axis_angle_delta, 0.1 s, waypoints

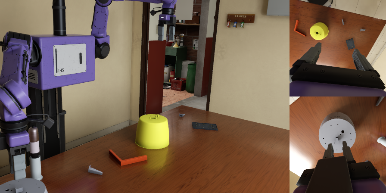R 588 -556 202, 0 0 -100, -96 27 0, 30. L 405 426 522, 0 0 -100, 0 100 0, 94. Base. Camera 1289 -927 619, -58 77 -26, 79 61 4

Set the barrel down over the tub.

right position: 0.0 0.0 -0.1; rotation: -0.32 -0.39 0.86 0.4
left position: 0.0 0.0 0.0
